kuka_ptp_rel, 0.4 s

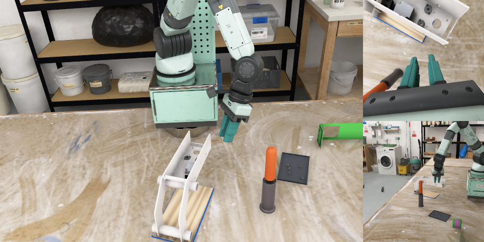R joints -26 32 12 119 -40 41 -42, 364 142 956, 12 -31 -94, -93 -36 -1, 22. Camera 1247 88 1579, -84 -8 -54, -4 100 -8

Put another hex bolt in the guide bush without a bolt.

PTP_REL {A1 -19.02, A2 8.88, A3 -4.11, A4 -2.84, A5 -19.43, A6 3.90, A7 9.96}
GRIP(26.2)
